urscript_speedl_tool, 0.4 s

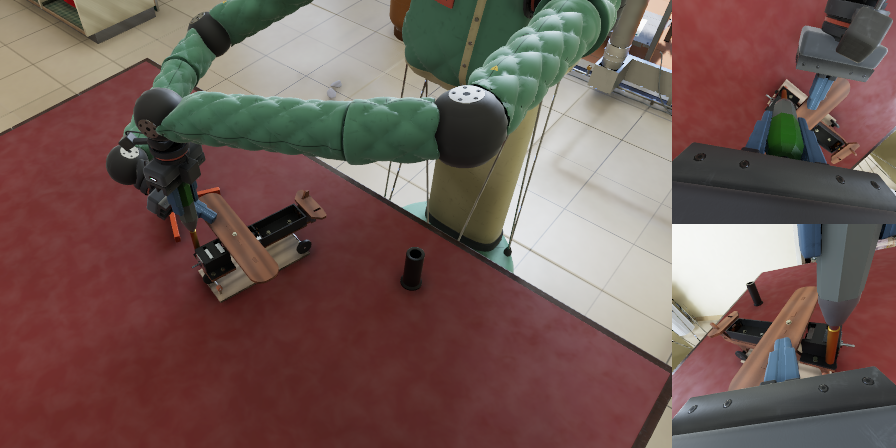R -266 921 850, 85 34 -41, -43 0 -90, 0. L -290 818 793, 1 100 -1, 48 0 88, 33. Camera 1057, 0 74 67, 100 0 0

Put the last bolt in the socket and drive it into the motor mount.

speedl(in_tool([-0.002, 0.000, -0.001, 0.00, 0.00, 0.00]), a=5) # right
rq_move(251) # right
speedl(in_tool([0.003, 0.000, 0.004, 0.00, 0.00, 0.00]), a=5) # left
rq_move(208) # left
